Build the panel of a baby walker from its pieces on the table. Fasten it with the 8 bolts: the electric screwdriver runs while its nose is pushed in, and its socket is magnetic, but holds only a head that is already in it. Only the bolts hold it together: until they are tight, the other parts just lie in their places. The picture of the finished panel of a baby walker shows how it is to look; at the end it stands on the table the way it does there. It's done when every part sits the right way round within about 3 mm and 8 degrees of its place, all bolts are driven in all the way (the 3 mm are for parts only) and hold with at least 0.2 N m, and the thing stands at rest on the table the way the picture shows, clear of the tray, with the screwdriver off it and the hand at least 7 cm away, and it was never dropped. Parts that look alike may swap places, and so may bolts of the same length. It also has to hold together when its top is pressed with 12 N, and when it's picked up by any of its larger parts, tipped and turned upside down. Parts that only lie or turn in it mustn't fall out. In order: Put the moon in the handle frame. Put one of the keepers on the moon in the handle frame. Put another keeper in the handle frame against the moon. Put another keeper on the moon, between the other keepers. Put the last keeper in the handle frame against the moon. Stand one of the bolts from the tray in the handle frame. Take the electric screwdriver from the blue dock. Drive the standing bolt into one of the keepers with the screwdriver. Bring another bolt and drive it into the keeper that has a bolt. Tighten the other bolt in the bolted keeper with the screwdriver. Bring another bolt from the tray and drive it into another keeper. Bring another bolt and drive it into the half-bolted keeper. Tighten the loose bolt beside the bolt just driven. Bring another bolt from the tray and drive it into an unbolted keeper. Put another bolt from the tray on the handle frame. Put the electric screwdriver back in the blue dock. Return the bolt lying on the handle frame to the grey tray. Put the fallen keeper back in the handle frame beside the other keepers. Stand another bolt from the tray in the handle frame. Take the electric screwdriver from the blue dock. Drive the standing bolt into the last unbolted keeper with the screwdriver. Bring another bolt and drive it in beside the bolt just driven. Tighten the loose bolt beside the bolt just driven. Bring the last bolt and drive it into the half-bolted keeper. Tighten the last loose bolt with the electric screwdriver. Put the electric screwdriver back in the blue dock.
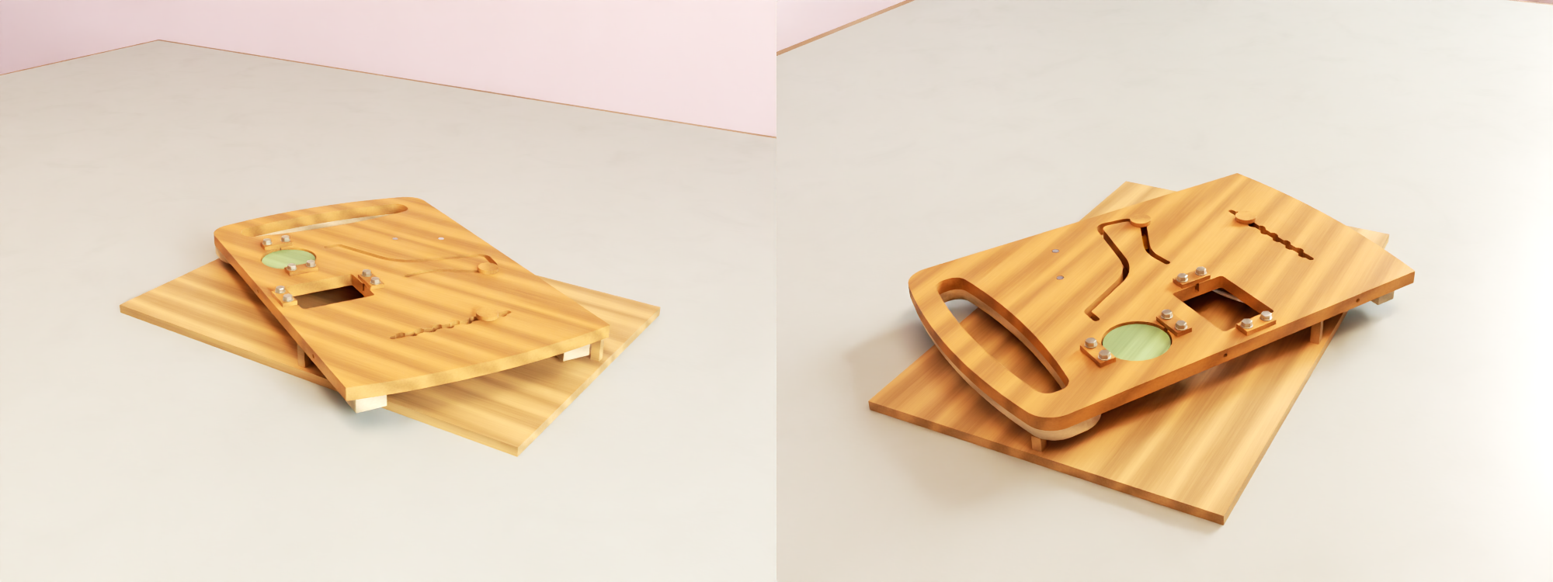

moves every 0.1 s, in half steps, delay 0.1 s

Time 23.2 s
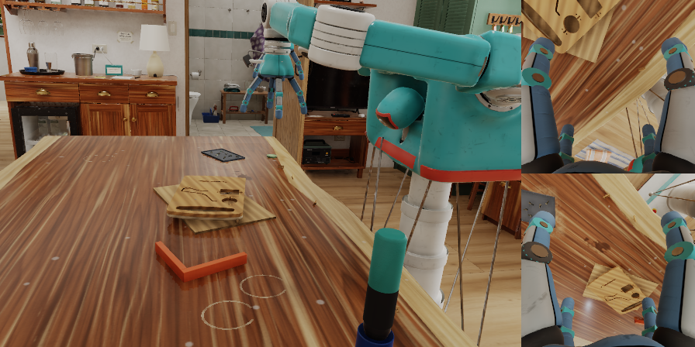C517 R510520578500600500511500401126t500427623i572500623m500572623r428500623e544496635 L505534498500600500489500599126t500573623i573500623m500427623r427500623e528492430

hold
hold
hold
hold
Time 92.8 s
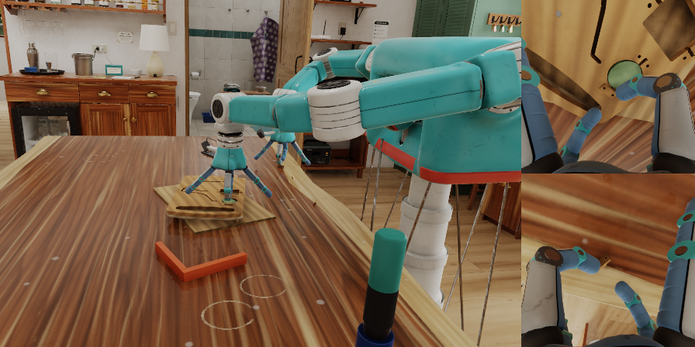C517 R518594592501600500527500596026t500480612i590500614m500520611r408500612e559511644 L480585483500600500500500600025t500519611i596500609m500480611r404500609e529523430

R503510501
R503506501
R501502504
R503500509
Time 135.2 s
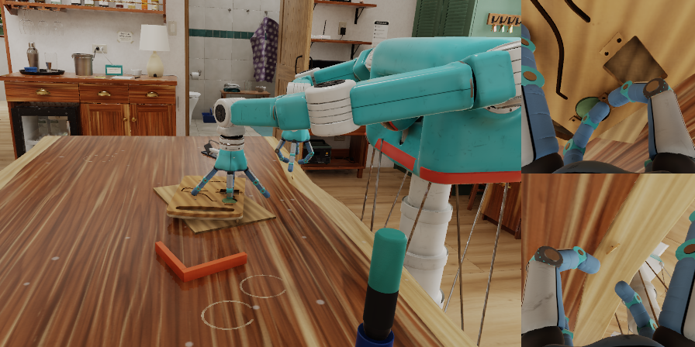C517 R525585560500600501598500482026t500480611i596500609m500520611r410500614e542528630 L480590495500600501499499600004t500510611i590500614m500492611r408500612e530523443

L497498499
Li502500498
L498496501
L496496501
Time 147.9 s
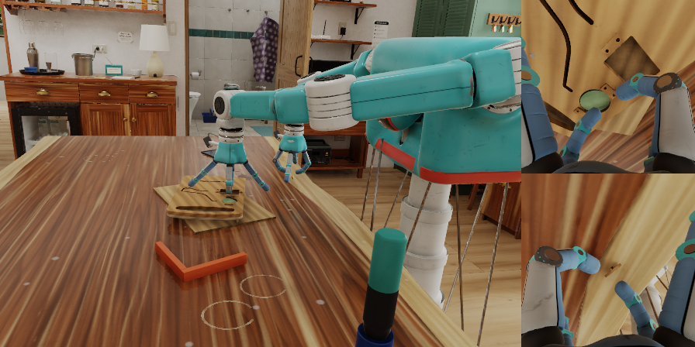C517 R524594563500600501598500478026t500480611i596500609m500520611r410500614e545532631 L480585495500600501499499600026t500520611i596500609m500480611r408500612e529521443

R500508500
R498504501
R494500500
R490498501
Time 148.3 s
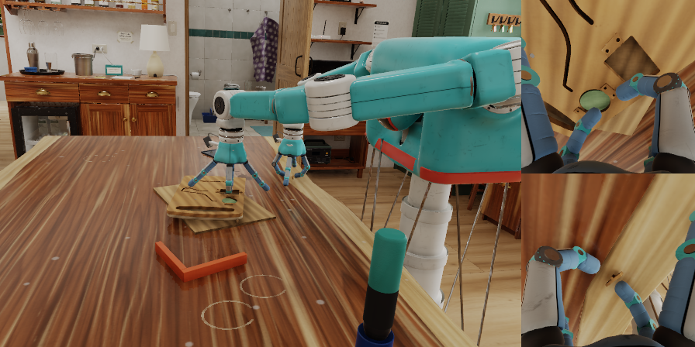C517 R523597563500600501598500478026t500480611i596500609m500520611r410500614e545534631 L480585495500600501499499600026t500520611i596500609m500480611r408500612e529521443

R489496504
R491494503
hold
R502494499
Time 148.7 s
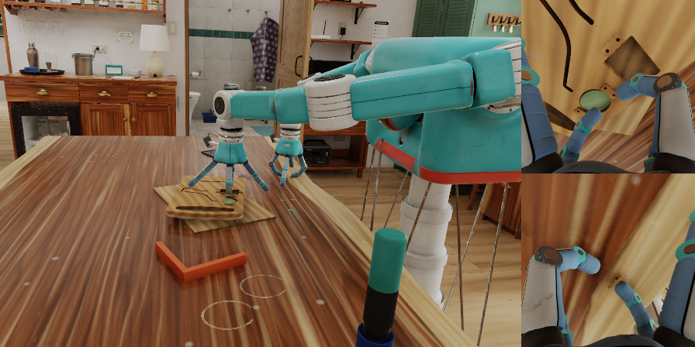C517 R521597563500600501598500478026t500480611i596500609m500520611r410500614e545533631 L480585495500600501499499600026t500520611i596500609m500480611r408500612e529521443

R508490499
R512488498
R518490496
R520494496
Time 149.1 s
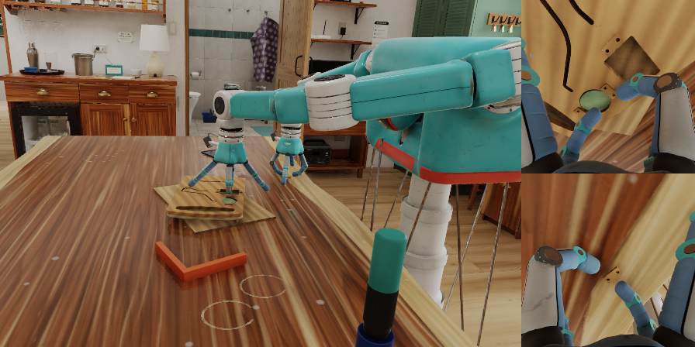C517 R522596563500600501598500478026t500480611i596500609m500520611r410500614e545533631 L480585495500600501499499600026t500520611i596500609m500480611r408500612e529521443

hold
hold
hold
hold
hold
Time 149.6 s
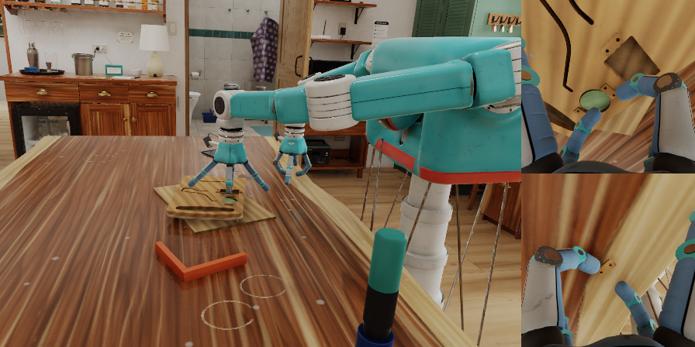C517 R524595563500600501598500478026t500480611i596500609m500520611r410500614e546533631 L480585495500600501499499600026t500520611i596500609m500480611r408500612e529521443

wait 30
R498504501
R495510504500502500500
R495510504
R498506501
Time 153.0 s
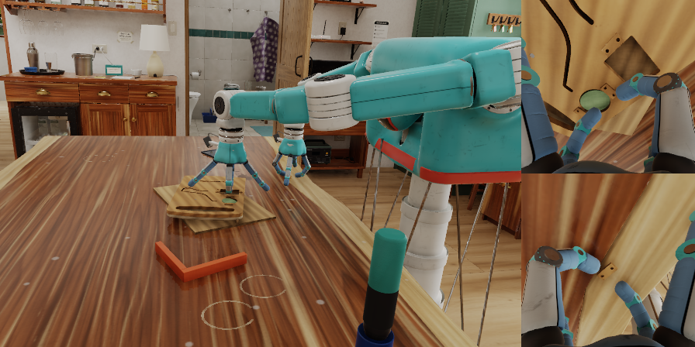C517 R524597563500600501597500477026t500480611i596500609m500520611r410500614e546534631 L480585495500600501499499600026t500520611i596500609m500480611r408500612e529521443

R502504499r496500496
R502504499r495500496
R502502499500500500500r495500496
Rr495500495
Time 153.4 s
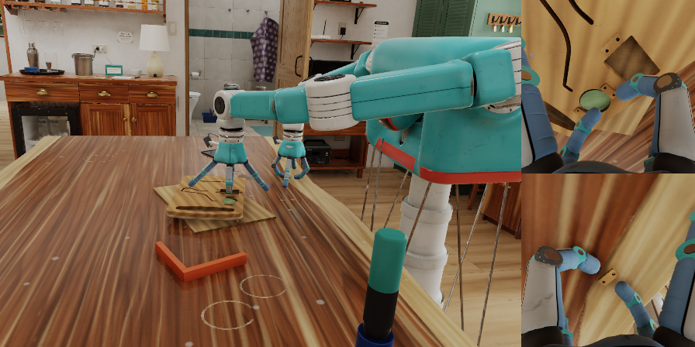C517 R523598563500600500597500477026t500480611i596500609m500520611r409500613e546534631 L480585495500600501499499600026t500520611i596500609m500480611r408500612e529521443

Rr495500495
Rr497500497
hold
Rt500501500
R502498499
R503494501
R503490501t500505500m500495500r498500498
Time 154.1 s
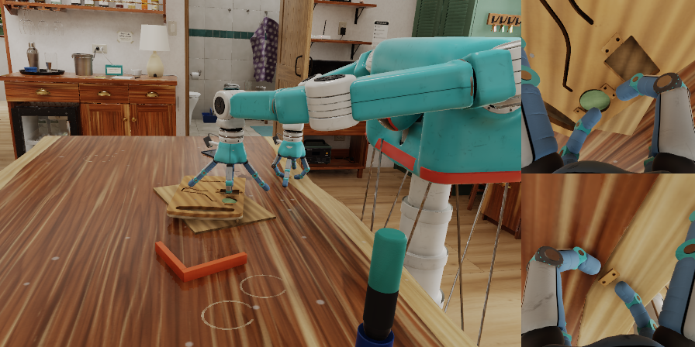C517 R523598563500600500597500477025t500481611i596500609m500520611r405500610e546534631 L480585495500600501499499600026t500520611i596500609m500480611r408500612e529521443

Rm500495500
Rt500504500m500495500
Rt500504500m500495500r498500498
Rt500504500m500495500
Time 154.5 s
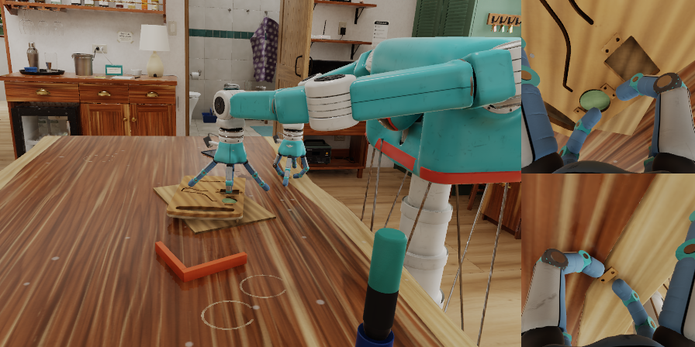C517 R523598563500600500597500477016t500486611i596500609m500515611r406500610e546534631 L480585495500600501499499600026t500520611i596500609m500480611r408500612e529521443

Rt500504500m500495500
Rt500504500m500495500
Rt500504500m500495500
Rt500505500m500495499
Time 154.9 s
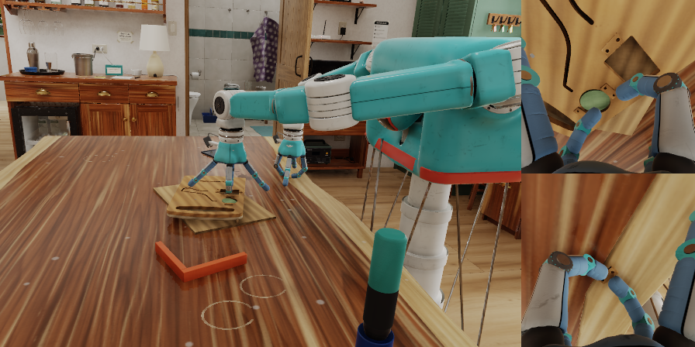C517 R523598563500600500597500477006t500490611i596500609m500510612r406500611e546534631 L480585495500600501499499600026t500520611i596500609m500480611r408500612e529521443

Rt500501499m500497498r498500498
Rt500503497i498500501m500494495r501500500
Ri495500504r503500502
Rt500504497i494500505m500493495r504500503
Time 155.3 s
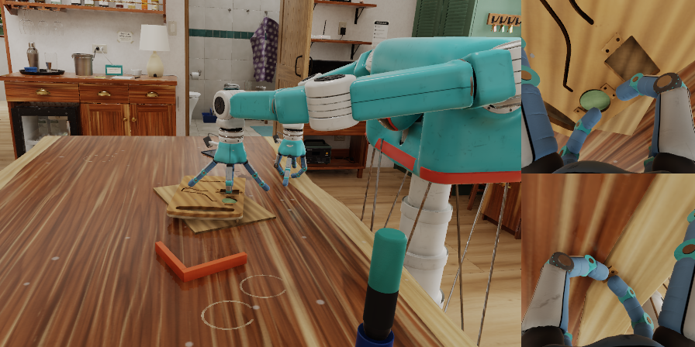C517 R523597563500600500597500477004t500491611i594500611m500509611r408500612e546534631 L480585495500600501499499600026t500520611i596500609m500480611r408500612e529521443

Ri496500503m500493496r502500502
Ri498500501r501500501
Ri499500501
hold
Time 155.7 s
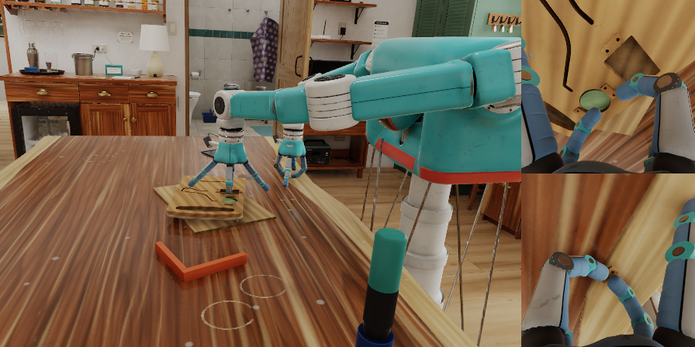C517 R523597563500600500597500477004t500491611i587500616m500509612r411500615e546534631 L480585495500600501499499600026t500520611i596500609m500480611r408500612e529521443

Rr502500501
hold
Ri499500501
Rr504500503
Rr505500503
Rr504500503
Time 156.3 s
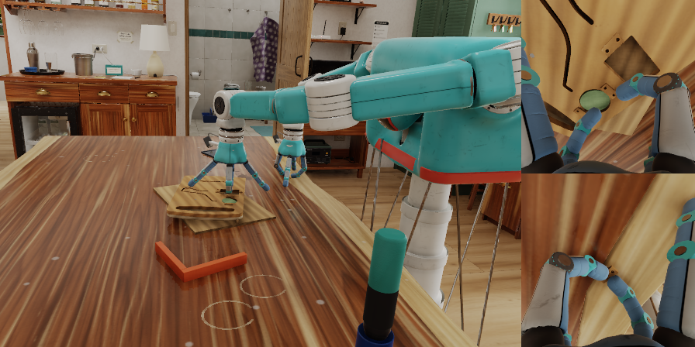C517 R523597563500600500597500477004t500491611i588500616m500509612r412500616e546534631 L480585495500600501499499600026t500520611i596500609m500480611r408500612e529521443

Rr502500501
Rr503500502
Rr501500501
Rr503500502
Rr502500501
Rr501500501
Rr502500501
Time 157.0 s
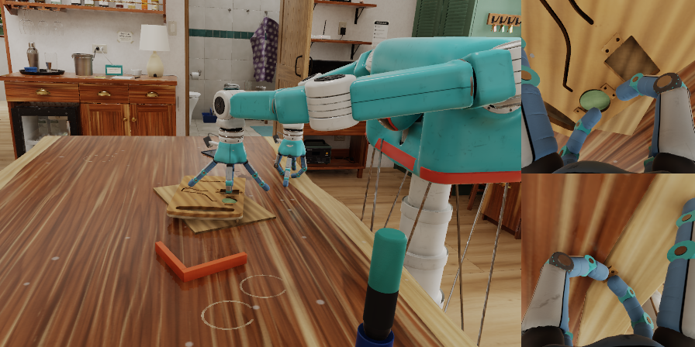C517 R523597563500600500597500477004t500491611i588500616m500509612r413500616e546534631 L480585495500600501499499600026t500520611i596500609m500480611r408500612e529521443

Rr503500502
R499490498m500494496r502500501 L506492492500496500500
R499472496m500495497r503500502 L513484477500490500500e496504461
R490454482t500503498i501500499r502500501 L523476455500484500500
R476444459500496500500 L533466434500478500500
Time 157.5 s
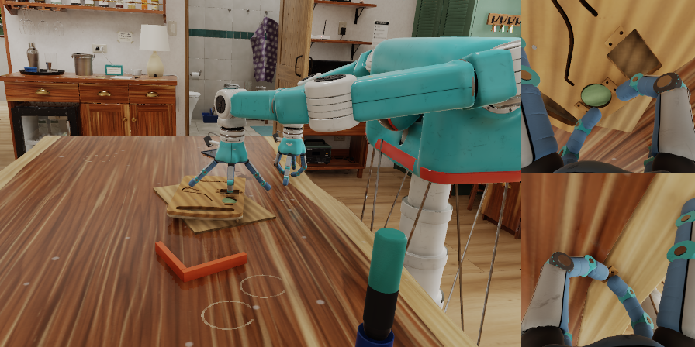C517 R523595563500600500597500477004t500491611i587500616m500509612r415500617e545533631 L481584493500600501495499600026t500520611i596500609m500480611r408500612e529521439

R465442440500494500500 L539460420499474498500
R460448431500492500500i499500500 L541456415499474498500
R457460428500492500500 L544458416500474500500
R456472424500490500500i498500501r499500499 L546458415500472500500
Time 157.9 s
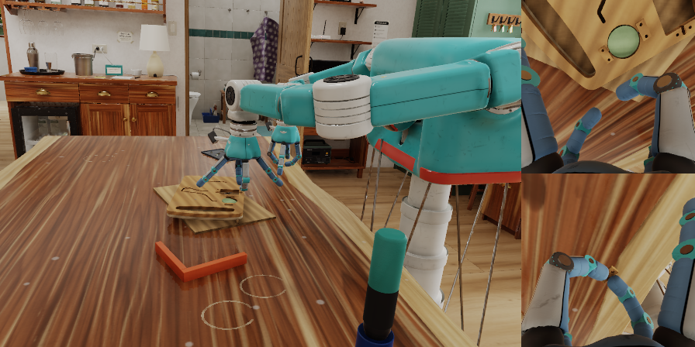C517 R516584551500600500598500481004t500491611i588500615m500509612r416500617e534532621 L488576476500600500477500597026t500520611i596500609m500480611r408500612e530519417

R454482425500490500500 L546460415499472498500
R452488423500488500500 L545458418499472498500
R452494425501488502500 L545458420499474498500
R449500422501490502500r499500500 L545458418499474498500
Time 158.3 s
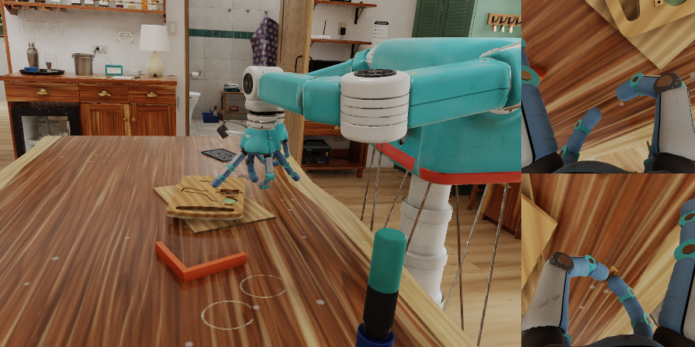C517 R504580532501600500600499490004t500491611i586500616m500509612r415500617e521532600 L499567456500600500455499589026t500520611i596500609m500480611r408500612e540513392

R451506421499490503500 L544460416499472498500
R453514421498490501500 L542458417500472500500
R455518427498492501500 L540458417500472500500
R460522435501496502500r499500499 L540456417499474498500
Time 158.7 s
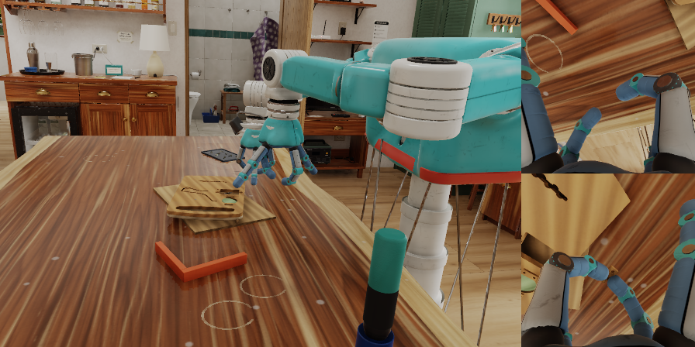C517 R494582517501600500600499497004t500491611i586500616m500509612r414500616e517532585 L507559439500600500439499579026t500520611i596500609m500480611r408500612e549509380

R469522449501498502500 L543456419499474498500
R481514468499498503500 L545456418500472500500
R491506484i501500500r501500500 L545456418500472500500
Rr501500500 L545458418499474498500
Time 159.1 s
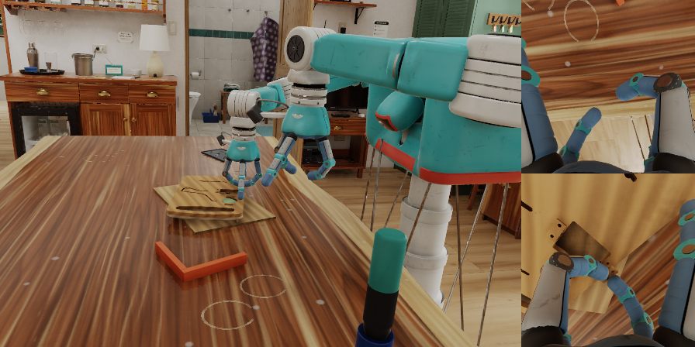C517 R487587506500600501600500500004t500491611i586500616m500509612r413500616e516532572 L516550421500600501424499565026t500520611i596500609m500480611r408500612e565502367

L542458417499474498500
Ri501500499 L539456415500472500500
Ri502500498 L539452415500472500500
Ri502500499 L540456417500472500500
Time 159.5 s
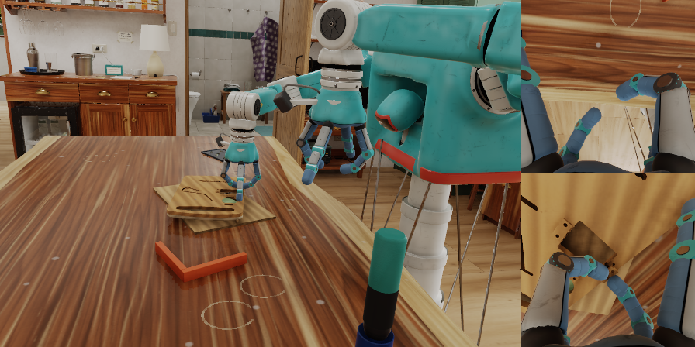C517 R486587505500600500600500500004t500491611i587500616m500509612r414500616e516532571 L525541402500600501412499548026t500520611i596500609m500480611r408500612e584493359

Ri499500500 L541460419500472500500
Ri498500501 L546464415499472498500
Ri499500501 L547472413499472498500
Ri499500500 L546484409500472500500
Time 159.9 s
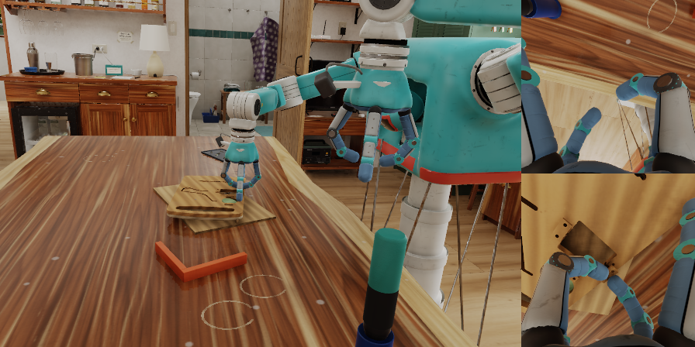C517 R486587505500600500600500500004t500491611i587500616m500509612r414500616e516532571 L536532381500600501403500525026t500520611i596500609m500480611r408500612e607482359

L543492408500472500500
Ri499500500 L542494410500470500500
L540492417498470501500
L539492426498474501500
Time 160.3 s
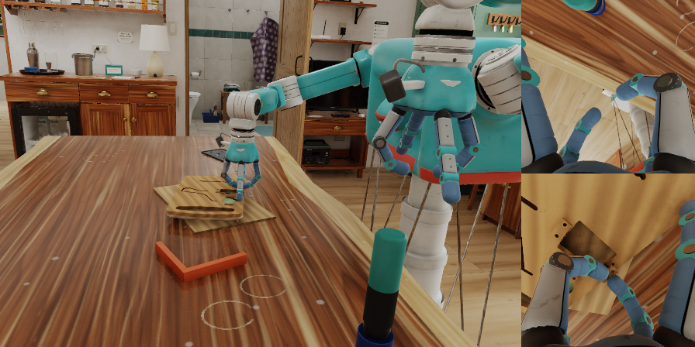C517 R486587505500600500600500500004t500491611i586500616m500509612r414500616e516532571 L545531361500600501400500503026t500520611i596500609m500480611r408500612e618475363

L533494441500480500500
L525494460500488500500
L514494479499494498500
hold
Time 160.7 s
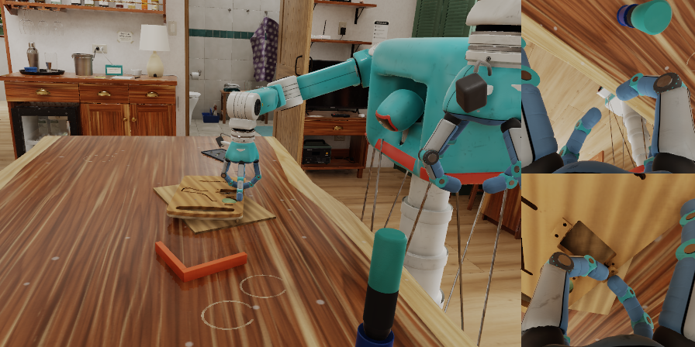C517 R486587505500600500600500500004t500491611i586500616m500509612r414500616e516532571 L551530350500600501401500490026t500520611i596500609m500480611r408500612e622473364

hold
hold
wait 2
L502498499
hold
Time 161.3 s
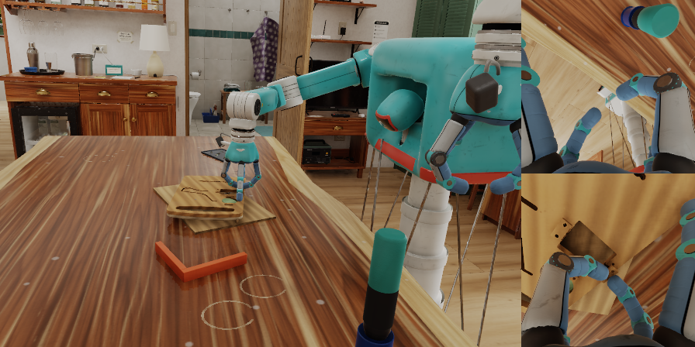C517 R486587505500600500600500500004t500491611i586500616m500509612r414500616e516532571 L551530350500600501401500489026t500520611i596500609m500480611r408500612e622473364

hold
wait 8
Rt500502499
R500502500m500496497r499500500
R499506498500502500500i501500500
